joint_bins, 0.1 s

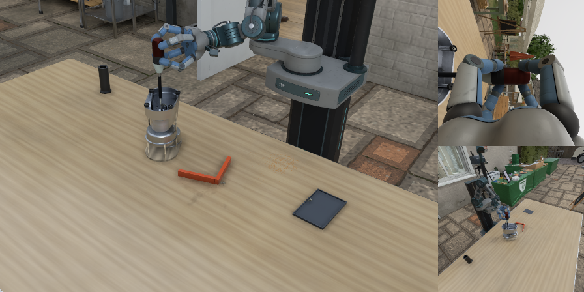R joints 82 -105 25 130 66 -40 100, 606 -214 337, 93 -36 -2, -24 -65 72, 49, tips 0 -34 156, 33 0 156, 0 35 156, -33 0 156. Torso joints 577. Base. Camera 1612 740 888, -68 -49 -54, -60 80 3

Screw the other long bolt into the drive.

128 128 129 127 128 128 129 55 128 128 128 128 128 128 128 128 128 128 128 128 128 128 128 128
